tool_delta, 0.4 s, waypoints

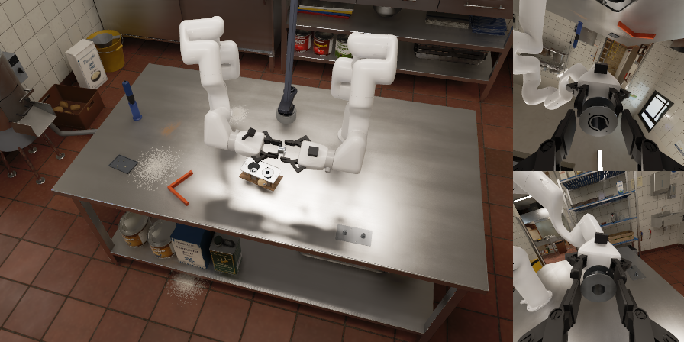R 19 1157 1109, 96 1 -28, -27 24 -93, 48. L 71 1157 1094, -96 0 29, -27 36 -89, 62. Camera 2156, -3 76 65, 100 4 0

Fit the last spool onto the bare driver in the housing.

R481494452485461520482 L500515426493520505500
